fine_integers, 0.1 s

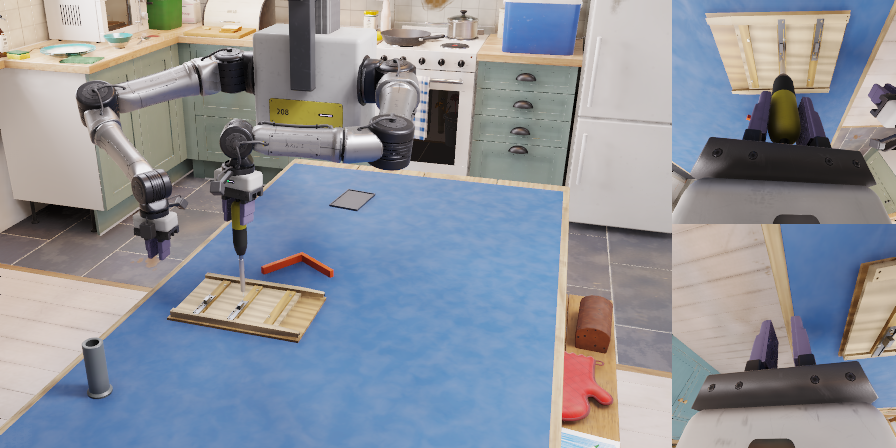R 479 -250 80, 0 0 -100, 0 100 0, 20. L 556 8 242, 6 -2 -100, -20 -98 1, 32. Base. Camera 1887 645 877, -87 -27 -41, -30 95 0
47935,-25010,7989,-9,-31407,-16,1977,55575,806,24234,31102,-3105,987,3180,0,0,0

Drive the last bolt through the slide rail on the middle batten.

47958,-25003,7998,-8,-31408,-17,1977,55783,887,23634,31107,-3105,997,0,-24,0,0
